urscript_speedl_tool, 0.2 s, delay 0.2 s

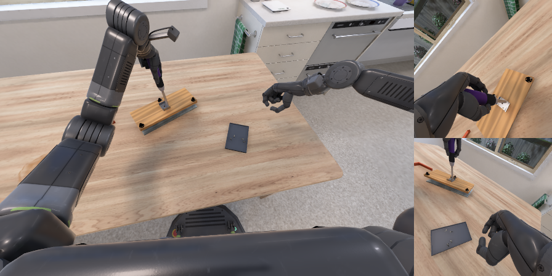R 242 401 387, -27 95 -15, -54 -2 84, 2, tips 17 35 106, 18 59 107, 6 43 74, -10 40 66, -22 39 60. L -194 341 497, -4 100 -9, 15 -8 -98, 23, tips 15 -27 124, 23 -65 125, 6 -65 125, -11 -42 57, -22 -42 51. Base. Head -3 53. Camera 555, 0 85 53, 100 0 0

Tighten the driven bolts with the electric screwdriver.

speedl(in_tool([0.000, 0.000, 0.000, 0.00, 0.00, 0.00]), a=5) # right
rq_move(252) # right
set_thumb([0.000, 0.000, 0.000]) # right
set_index([0.000, 0.000, 0.000]) # right
set_middle([0.000, 0.000, 0.000]) # right
set_ring([0.000, 0.000, 0.000]) # right
set_little([0.000, 0.000, 0.000]) # right
speedl(in_tool([0.000, -0.003, 0.009, 0.00, 0.00, 0.00]), a=5) # left
rq_move(233) # left
set_thumb([0.000, 0.000, 0.000]) # left
set_index([0.000, 0.000, 0.000]) # left
set_middle([0.000, 0.000, 0.000]) # left
set_ring([0.000, 0.000, 0.000]) # left
set_little([0.000, 0.000, 0.000]) # left
set_base([0.000, 0.000, 0.00])
set_head([0.00, 0.00])
